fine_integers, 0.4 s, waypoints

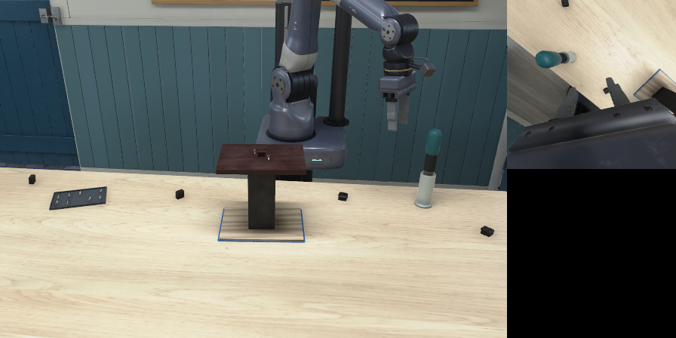R 357 279 244, 8 10 -99, 85 -53 2, 56. Base. Camera 1507 50 649, -90 -11 -43, -11 99 -1
35677,27915,24395,-26994,-15028,-1887,5608,0,0,0

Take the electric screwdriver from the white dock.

33110,37673,22574,-27250,-15651,-67,5608,-14,-11,4
